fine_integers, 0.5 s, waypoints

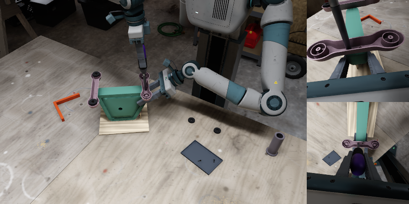R 539 -94 333, -6 11 -99, -86 -51 -1, 33. L 541 -114 127, 49 -66 -57, -81 -59 0, 47. Base. Camera 1266 409 976, -61 -38 -70, -53 85 0
53934,-9437,33296,-26688,15139,1615,3278,54117,-11351,12668,22040,-11140,11460,4693,0,0,0

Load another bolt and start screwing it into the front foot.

53590,-9755,32907,-26489,14988,1249,3,54086,-11364,12734,22017,-11141,11435,3663,5,5,3
